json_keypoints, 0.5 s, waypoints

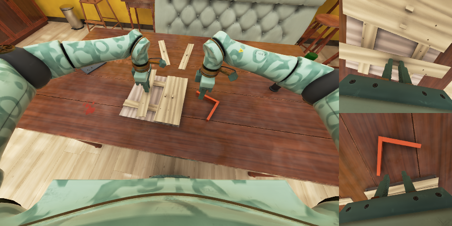R 519 -149 87, -1 0 -100, -98 21 1, 34. L 565 112 74, 0 0 -100, -100 10 0, 17. Base. Head 0 60. Camera 174 0 500, 50 0 -87, 0 -100 0
{"right": {"points": [520.7, -148.9, 207.4, 545.8, -154.8, 87.1, 493.2, -143.4, 87.7]}, "left": {"points": [564.7, 111.7, 193.5, 546.8, 114.0, 73.5, 583.5, 110.5, 73.6]}, "base": [0.0, 0.0, 0.000], "head": [0.001, 1.046]}

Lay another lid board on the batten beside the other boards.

{"right": {"points": [520.7, -148.6, 207.3, 545.8, -154.7, 87.1, 493.1, -143.2, 87.6]}, "left": {"points": [566.3, 57.7, 175.2, 552.6, 60.9, 55.2, 581.4, 54.5, 55.3]}, "base": [0.0, 0.1, 0.000]}
